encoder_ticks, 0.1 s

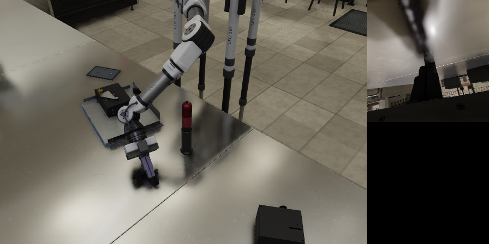R joints -41 93 131 80 135 70 54, 867 247 25, 38 69 -61, -88 48 0, 1. Torso joints 672. Base. Camera 1393 739 856, -64 -43 -64, -56 83 0
1577,3104,3544,2962,3588,2846,2665,1,672,0,0,2048

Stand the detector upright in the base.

1577,3105,3543,2964,3588,2846,2665,0,672,0,0,2048
